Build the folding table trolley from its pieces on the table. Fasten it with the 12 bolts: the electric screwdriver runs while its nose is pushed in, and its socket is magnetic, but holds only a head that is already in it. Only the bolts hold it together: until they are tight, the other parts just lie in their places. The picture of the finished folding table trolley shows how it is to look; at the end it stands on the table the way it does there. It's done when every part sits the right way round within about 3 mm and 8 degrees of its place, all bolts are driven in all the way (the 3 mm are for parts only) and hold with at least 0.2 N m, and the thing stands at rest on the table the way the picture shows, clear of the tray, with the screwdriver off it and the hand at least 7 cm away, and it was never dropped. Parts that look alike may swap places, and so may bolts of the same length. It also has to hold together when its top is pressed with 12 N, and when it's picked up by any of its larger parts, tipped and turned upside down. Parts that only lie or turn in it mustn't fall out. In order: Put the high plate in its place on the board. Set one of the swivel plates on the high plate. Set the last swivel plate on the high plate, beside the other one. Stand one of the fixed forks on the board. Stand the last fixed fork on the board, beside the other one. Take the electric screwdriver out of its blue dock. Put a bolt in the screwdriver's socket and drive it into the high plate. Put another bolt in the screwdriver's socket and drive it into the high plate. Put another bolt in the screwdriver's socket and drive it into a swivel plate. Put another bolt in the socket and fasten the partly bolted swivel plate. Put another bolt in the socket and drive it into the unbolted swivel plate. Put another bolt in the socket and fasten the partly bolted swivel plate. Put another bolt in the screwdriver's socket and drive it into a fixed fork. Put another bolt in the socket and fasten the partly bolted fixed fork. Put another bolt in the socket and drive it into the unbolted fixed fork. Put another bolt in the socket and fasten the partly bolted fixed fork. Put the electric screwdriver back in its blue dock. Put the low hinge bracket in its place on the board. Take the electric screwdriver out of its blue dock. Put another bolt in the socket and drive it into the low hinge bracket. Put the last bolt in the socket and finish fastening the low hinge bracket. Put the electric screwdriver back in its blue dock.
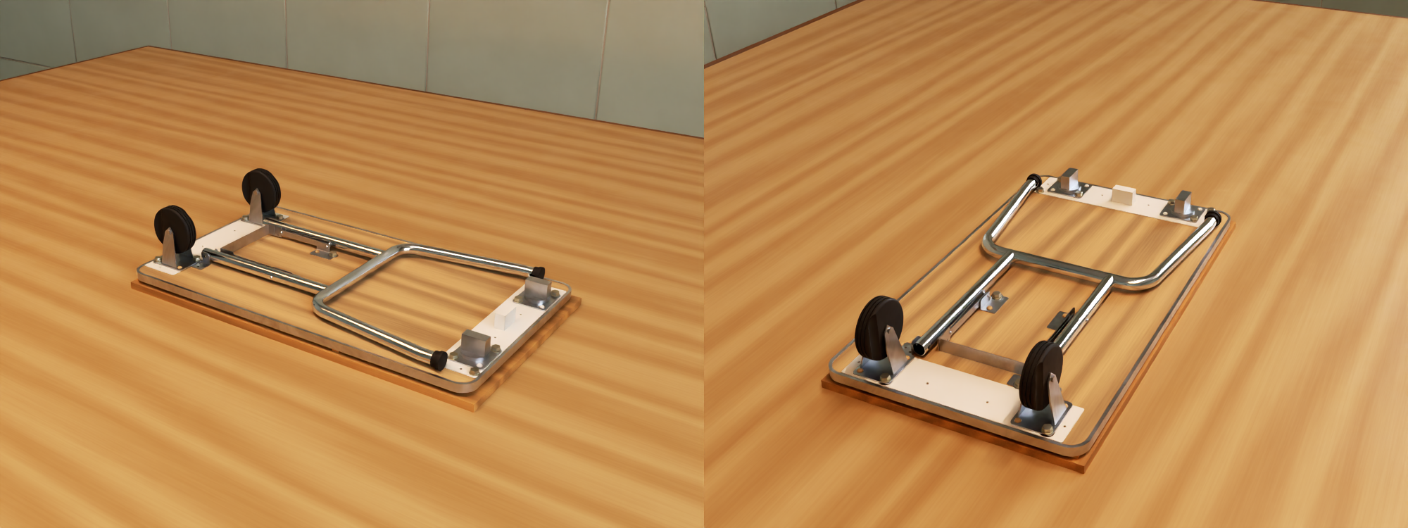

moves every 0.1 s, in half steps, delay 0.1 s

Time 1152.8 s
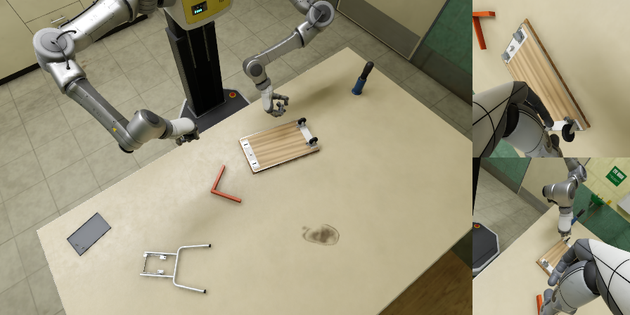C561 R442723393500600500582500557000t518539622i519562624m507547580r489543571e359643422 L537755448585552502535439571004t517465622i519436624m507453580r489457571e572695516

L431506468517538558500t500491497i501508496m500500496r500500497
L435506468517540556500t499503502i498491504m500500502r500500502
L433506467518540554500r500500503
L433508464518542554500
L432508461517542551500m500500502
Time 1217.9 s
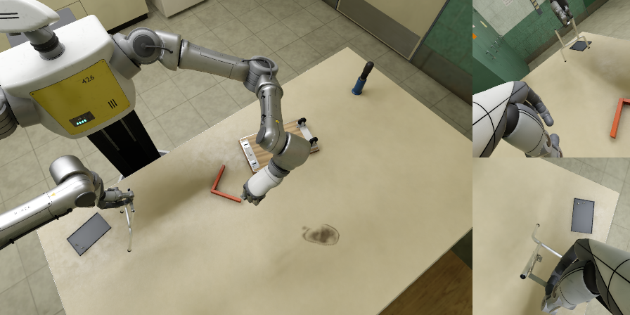C561 R402719334572566522438575479000t519546621i520556623m507549568r489547560e325643276 L504723339501600501583499556005t517464622i519433624m507453580r489456571e509686434

Rt500519491 B500503500
Rt500519491 B500509500
Rt500519491 B500516500
Rt500519491 B500523500
Rt500519491 B500529500
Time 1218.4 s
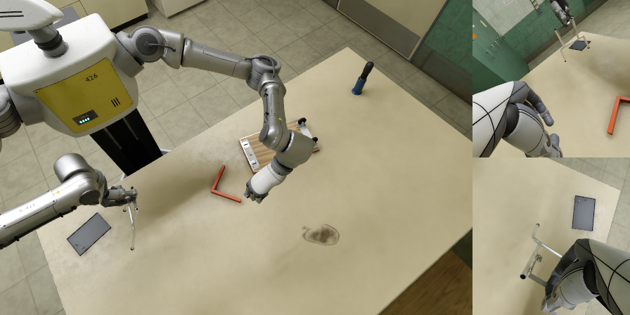C561 R405719337572565522438576479000t519546621i520556623m507549568r489547560e328643278 L507723341502600501583498556005t517464622i519433624m507453580r489456571e512686436

Rt500519491 B500535500
Rt500519491 B500541500
Rt500519491 B500547500
Rt500519491 B500551500
Rt500519491i504481488 B500555500
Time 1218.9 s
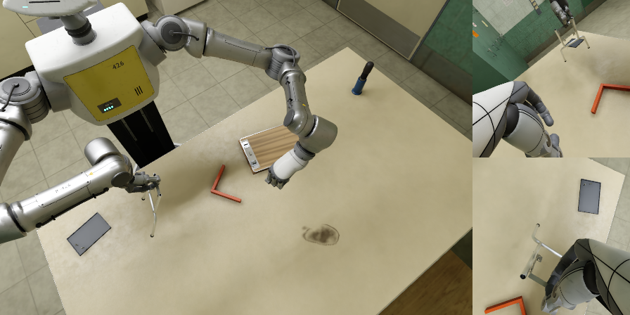C561 R424719349572566522438575479000t519546621i520556623m507549568r489547560e345643290 L525723353501600501583498556005t517464622i519433624m507453580r489456571e529686447

Rt500519491 B500560501
Rt500519491 B500563501
Rt500519490 B500565500
Rt500519490i504481487 B500567500
Rt500519490 B500569500
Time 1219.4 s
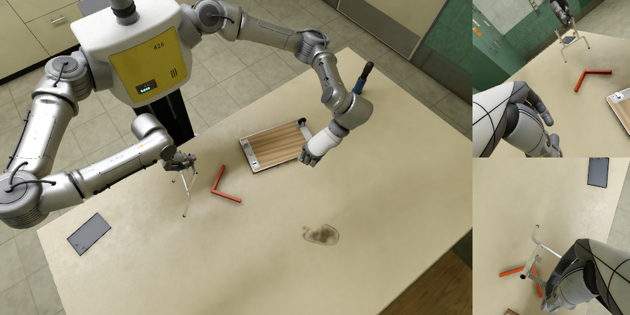C561 R452719368572566522438575479000t519546621i520556623m507549568r489547560e372643308 L554723373501600501583499556005t517464622i519433624m507453580r489456571e556686466

Rt500519491 B500570500
Rt500519491 B500571500
Rt500519491 B500569500
Rt500519491 B500568501
Rt500519491 B500566501
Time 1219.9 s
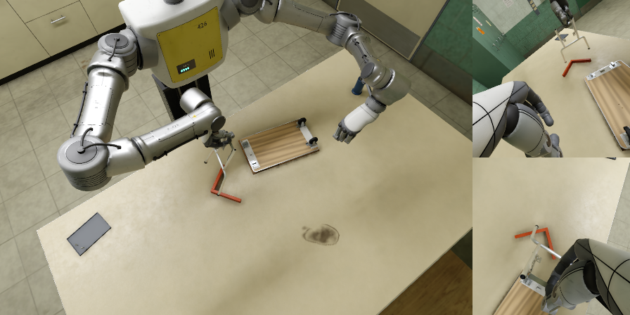C561 R484719390572566522438575479000t519547621i520556623m507549568r489547560e404643329 L586723394501600501583499556005t517464622i519433624m507453580r489456571e588686487

Rt500519491 B500564500
Rt500519491 B500561500
Rt500519491 B500557500
Rt500519491 B500553500
Rt500519491 B500548500
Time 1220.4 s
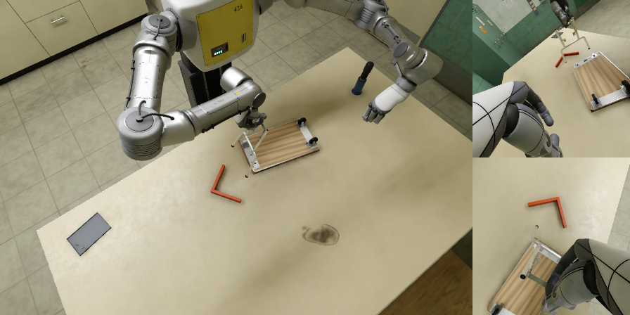C561 R512719408572566522438575479000t519547621i520557623m507549568r489547560e433643348 L614723413501600501583499556005t517464622i519433624m507453580r489456571e616686506

Rt500519491 B500543500
Rt500519491 B500538500
Rt500519491 B500532500
Rt500519491 B501525500
Rt500518491 B501518500
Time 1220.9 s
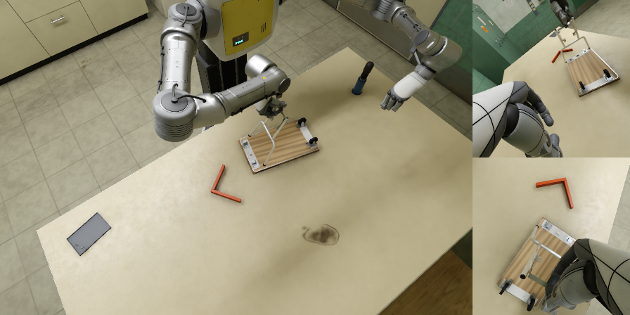C561 R530719420572566522438575479000t519547621i520557623m507549568r489547560e451643361 L631723425501600501583499556005t517464622i519433624m507453580r489456571e635686519

Rt500518491 B500512500
Rt500519491
Rt500519491 L496496502
Rt500518491
Rt500518491
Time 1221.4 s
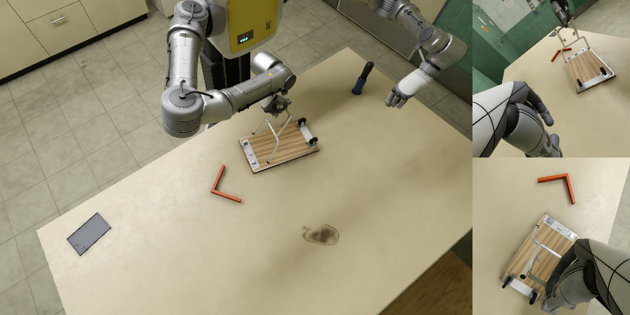C561 R533719422572566522438575479000t519547621i520557623m507549568r489547560e456643364 L635723427501600501583499556005t517464622i519433624m507453580r489456571e640686522

Rt500518491
Rt500518491
Rt500518491
Rt500518491
Rt500518491
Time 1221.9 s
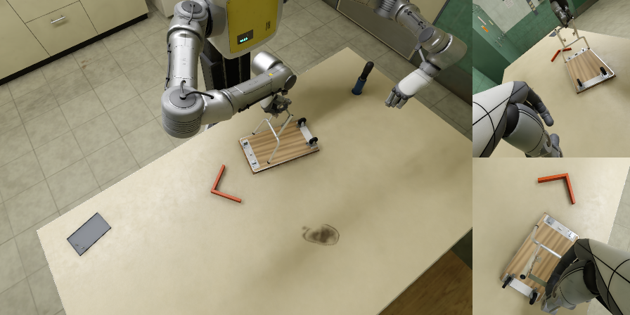C561 R533719422572566522438575479000t519547621i520556623m507549568r489547560e456643364 L635723427501600501583499556005t517464622i519433624m507453580r489456571e640686522

Rt500518491
Rt500518491
Rt500518491
Rt500518491
Rt500518491
Rt500518491
Rt500518491
Rt500518491
Rt500518491
Rt500518491
Rt500518491
Rt500518491
Rt500518491
Rt500518491
Rt500518491
Rt500518491
Rt500518491
Rt500518491
Rt500518491
Rt500518491
Rt500518491i504480486
Rt500518491
Rt500518491
Rt500518491
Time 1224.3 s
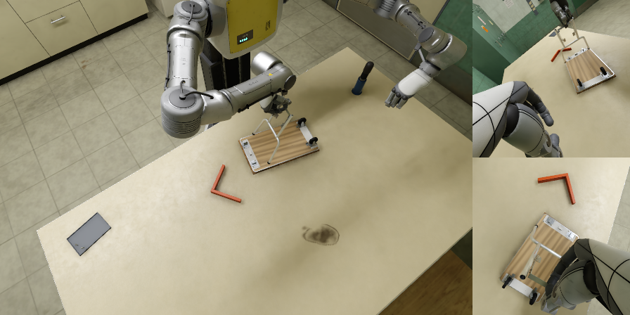C561 R533719422572566522438575479000t519547621i520556623m507549568r489547560e456643364 L635723427501600501583499556005t517464622i519433624m507453580r489456571e640686522

Rt500518491
Rt500518491
Rt500518491
Rt500518491
Rt500518491
Rt500518491
Rt500518491
Rt500518491
Rt500518491
Rt500518491
Rt500518491
Rt500518491
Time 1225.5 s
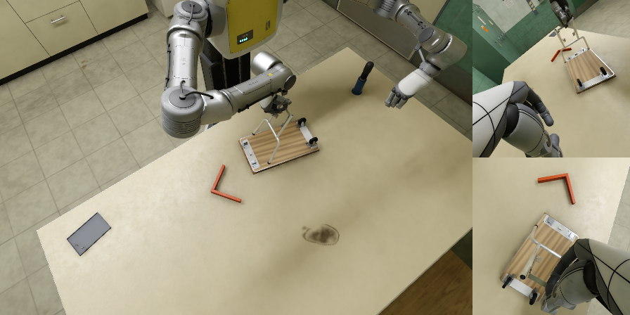C561 R533719422572566522438575479000t519547621i520556623m507549568r489547560e456643364 L635723427501600501583499556005t517464622i519433624m507453580r489456571e640686522

Rt500518491
Rt500518491
Rt500518491
Rt500518491
Rt500518491
Rt500518491
Rt500518492
Rt500518492
Rt500518492
Rt500518491
Rt500518491
Rt500518491
Rt500518492
Rt500518492
Rt500518492
Rt500518491
Rt500518491
Rt500518492
Rt500518492
Rt500518492
Rt500518492
Rt500518492
Rt500518492
Rt500518491
Rt500518491
Rt500518492
Rt500518492
Rt500518492
Rt500518492
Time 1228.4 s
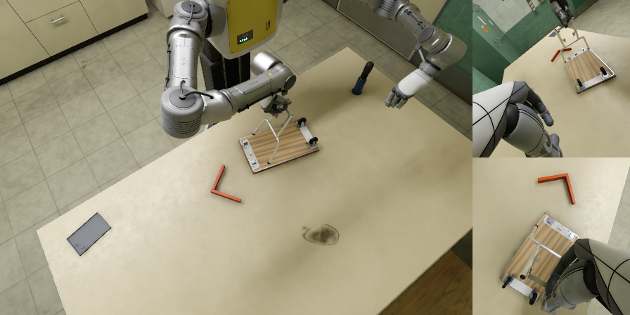C561 R533719422572566522438575479000t519547621i520556623m507549568r489547560e456643364 L635723427501600501583499556005t517464622i519433624m507453580r489456571e640686522

Rt500518492
Rt500518492
Rt500518492
Rt500518491
Rt500518491
Rt500518492
Rt500518492
Rt500518492
Rt500518492
Rt500518492
Rt500518492
Rt500518491
Rt500518491
Rt500518492
Rt500518492
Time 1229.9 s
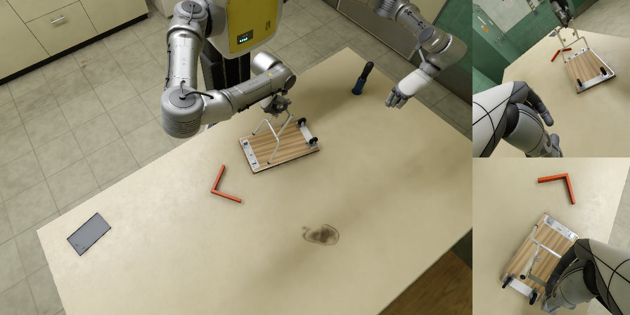C561 R533719422572566522438575479000t519547621i520556623m507549568r489547560e456643364 L635723427501600501583499556005t517464622i519433624m507453580r489456571e640686522

Rt500518492
Rt500518492
Rt500518492
Rt500518492
Rt500518491
Rt500518491
Rt500518492
Rt500518492
Rt500518492
Rt500518492
Rt500518492
Rt500518492
Rt500518491
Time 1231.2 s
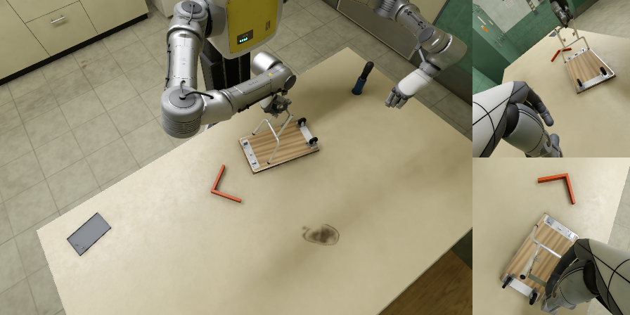C561 R533719422572566522438575479000t519547621i520556623m507549568r489547560e456643364 L635723427501600501583499556005t517464622i519433624m507453580r489456571e640686522

Rt500518491
Rt500518492
Rt500518492
Rt500518492
Rt500518492
Rt500518492
Rt500518491i504480485
Rt500518491
Rt500518492
Rt500518492
Rt500518492
Rt500518492
Rt500518492
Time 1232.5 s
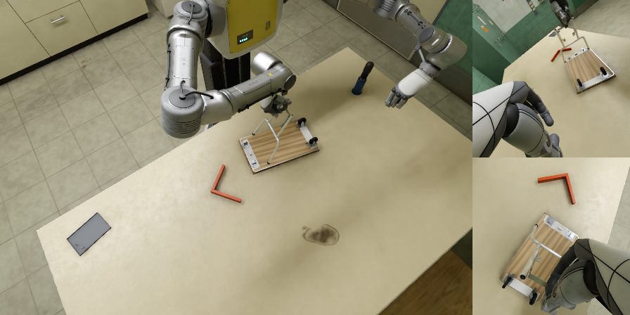C561 R533719422572566522438575479000t519546621i520556623m507549568r489547560e456643364 L635723427501600501583499556005t517464622i519433624m507453580r489456571e640686522

Rt500518492
Rt500518492
Rt500518492
Rt500518492
Rt500518492
Rt500518492
Rt500518492
Rt500518492
Rt500518492
Rt500518492
Rt500518492
Rt500518492
Rt500518492
Rt500518492
Rt500518492
Rt500518492
Rt500518492
Rt500518492
Rt500518492
Rt500518492
Rt500518492
Rt500518492
Rt500518492
Rt500518492
Rt500518492
Rt500518492
Rt500518492
Rt500518492
Rt500518492
Rt500518492
Rt500518492
Rt500518492
Rt500518492
Rt500518492
Rt500518492
Rt500518492
Rt500517492
Rt500517492
Rt500518492
Rt500518492
Rt500517492
Rt500517492
Rt500518492
Rt500518492
Rt500517492
Rt500517492
Rt500517492
Rt500517492
Rt500517492
Rt500517492
Rt500517492
Rt500517492
Rt500517492
Rt500517492
Rt500517492
Rt500517492
Rt500517492
Rt500517492
Rt500517492
Rt500517492
Rt500517492
Rt500517492
Rt500517492
Rt500517492
Rt500517492
Rt500517492
Rt500517492
Rt500517492
Rt500517492
Rt500517492
Rt500517492
Rt500517492
Rt500517492
Rt500517492
Rt500517492
Rt500517492
Rt500517492
Rt500517492
Rt500517492
Rt500517492
R494494498499500502500t500517492
R484480495498502506500t500517492
R476468489498502511500t500517492
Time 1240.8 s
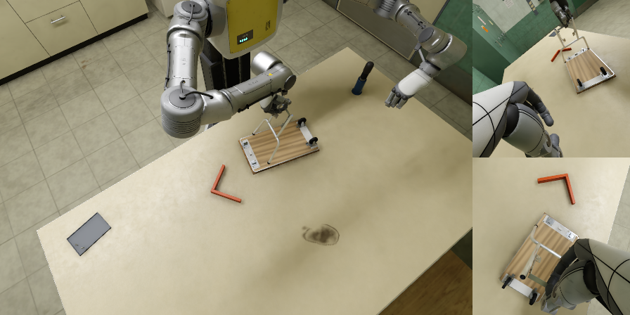C561 R532719422572566522437575479000t519546621i520556623m507549568r489547560e456643364 L635723427501600501583499556005t517464622i519433624m507453580r489456571e640686522

R473466487499502513500t500517492
R476476489498504515500t500517492
R485500493t500517492
R494520498500500504500t500517492
R497522501499500502500t500517492
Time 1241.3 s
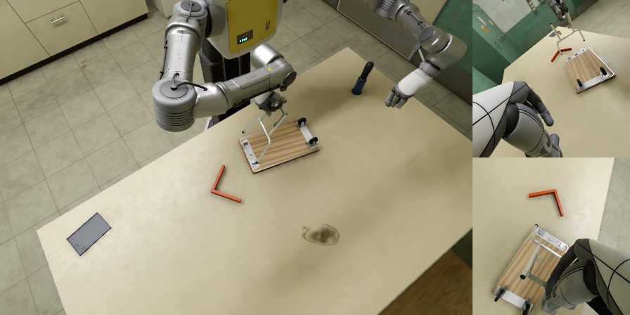C561 R527713419565574519429568479000t519546621i520556623m507549568r489547560e453637365 L635723427501600501583499556005t517464622i519433624m507453580r489456571e640686522

R496516502t500517492
Rt500517492
R496500502t500517492
Rt500517492
Rt500517493
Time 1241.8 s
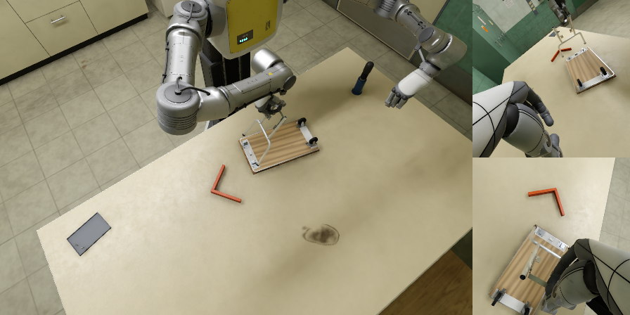C561 R527717419565574519429567479000t519546621i520556623m507549568r489547560e455640364 L635723427501600501583499556005t517464622i519433624m507453580r489456571e640686522

Rt500517493
Rt500517492
Rt500517492
Rt500517492
Rt500517492
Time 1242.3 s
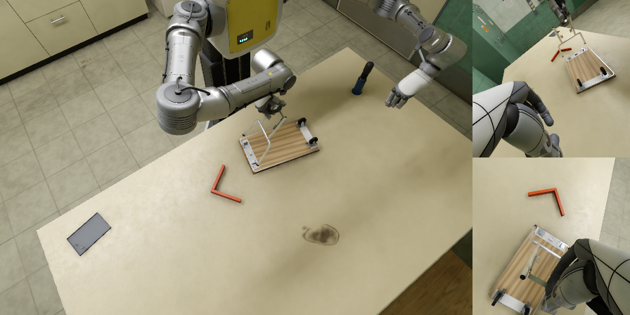C561 R527717419565574519429567479000t519546621i520556623m507549568r489547560e455640364 L635723427501600501583499556005t517464622i519433624m507453580r489456571e640686522

Rt500517493
Rt500517493
Rt500517492
Rt500517492
Rt500517492
Rt500517493
Rt500517493
Rt500517493
Rt500517492
Rt500517492
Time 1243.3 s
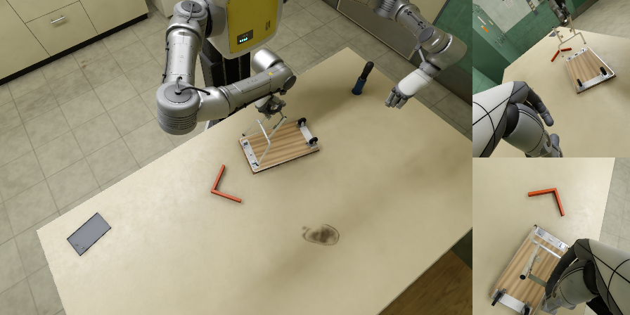C561 R527717419565574519429567479000t519546621i520556623m507549568r489547560e455640364 L635723427501600501583499556005t517464622i519433624m507453580r489456571e640686522

Rt500517492
Rt500517493
Rt500517493
Rt500517493
Rt500517492
Rt500517492
Rt500517492
Rt500517493
Rt500517493
Rt500517493
Rt500517492
Rt500517492
Rt500517492
Rt500517493
Rt500517493
Rt500517493
Rt500517492
Rt500517492
Rt500517493
Rt500517493
Rt500517493
Rt500517492
Rt500517492
Rt500517493
Rt500517493
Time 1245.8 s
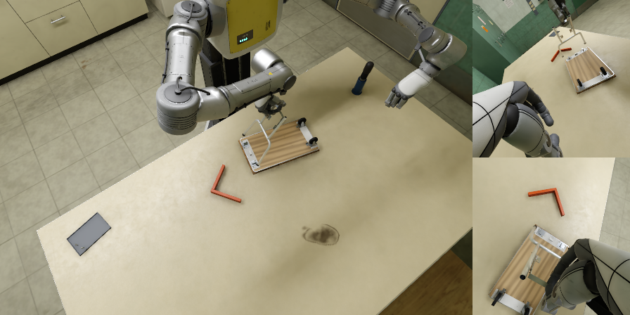C561 R527717419565574519429567479000t519546621i520556623m507549568r489547560e455640364 L635723427501600501583499556005t517464622i519433624m507453580r489456571e640686522

Rt500517493
Rt500517492
Rt500517492
Rt500517493
Rt500517493
Rt500517493
Rt500517493
Rt500517493
Rt500517492
Rt501517492
Rt501517493
Rt500517493
Rt500517493
Rt501517493
Rt501517493
Rt501517493
Rt501517492
Rt501517492
Rt501517493
Rt501517493
Rt501517493
Rt501517493
Rt501517493
Rt501517493
Rt501517493
Rt501517492
R499500502t501517492
R501512503t501517493
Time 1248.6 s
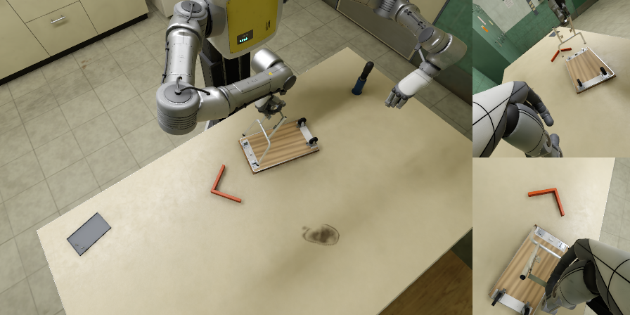C561 R527717419565574519429567479000t519546621i520556623m507549568r489547560e455640364 L635723427501600501583499556005t517464622i519433624m507453580r489456571e640686522

R501526503t501517493
R499532502t501517493
R497532501t501517493
R496522502t501517493
R496512502t501517493
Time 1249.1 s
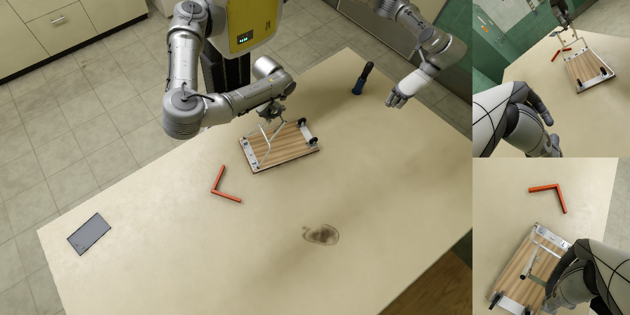C561 R527725419564574519429567479000t519546621i520556623m507549568r489547560e456645364 L635723427501600501583499556005t517464622i519433624m507453580r489456571e640686522

R497508501t501517493e503500499
R498508499t501517493
R497508501t501517493
R497506501t501517493
R499502502t501517492
